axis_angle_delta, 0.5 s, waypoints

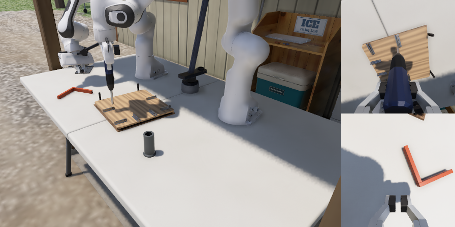R 444 -460 92, 3 61 -79, 97 18 18, 8. L 474 -26 242, 0 -1 -100, -37 -93 1, 33. Camera 946 966 587, -56 -67 -48, -77 64 0

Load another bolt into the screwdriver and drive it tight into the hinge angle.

right position: -5.1 -11.2 -2.2; rotation: -0.73 -0.17 0.67 21.3; gripper: 1.8
left position: 0.0 0.0 -0.2; gripper: 0.0
